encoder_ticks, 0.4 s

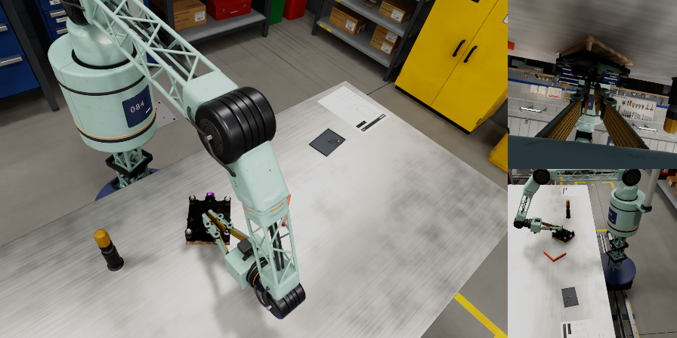R joints 19 86 70 3 101 -2, 555 -171 88, -91 36 -21, -36 -93 -5, 10. Torso joints 303. Base. Camera 876 -629 1011, -26 59 -76, 86 50 9
2269,3025,2848,2077,3198,2026,10,303,0,0,2048

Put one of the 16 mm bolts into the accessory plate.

2269,3026,2846,2077,3199,2026,25,303,0,0,2048
